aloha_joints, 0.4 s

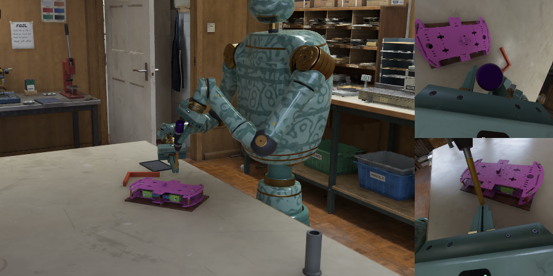R joints 2 28 -14 99 102 -73 127, 395 -140 66, 23 83 -51, 96 -27 0, 2. L joints 36 -3 -52 112 59 -131 124, 418 -67 210, 42 -27 -87, 20 -91 37, 31. Torso joints 365. Base. Camera 1194 1558 626, -47 -85 -23, -88 48 1
[0.630, -0.047, -0.909, 1.952, 1.038, -2.295, 2.165, 0.28, 0.039, 0.489, -0.240, 1.735, 1.785, -1.271, 2.212, 0.02, 0.365, 0.000, 0.000, 0.000]

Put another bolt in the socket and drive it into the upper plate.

[0.626, -0.045, -0.925, 1.941, 1.016, -2.268, 2.158, 0.00, 0.039, 0.488, -0.238, 1.737, 1.793, -1.269, 2.209, 0.00, 0.365, 0.000, 0.000, 0.000]
